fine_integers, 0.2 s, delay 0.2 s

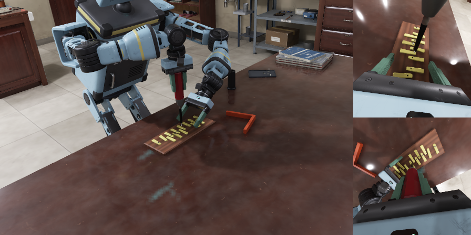R 552 -93 209, -1 0 -100, -35 -94 1, 33. L 548 -57 40, 1 -82 -58, -100 -2 0, 90. Base. Camera 1437 -889 731, -66 58 -48, 69 72 -8
55185,-9289,20929,30869,-5533,-118,3339,54829,-5660,4016,16638,-16354,8575,9026,0,0,0

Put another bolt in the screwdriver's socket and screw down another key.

55168,-9205,20561,30866,-5536,-107,24,54757,-5845,2435,17281,-16776,8065,9026,-1,7,1
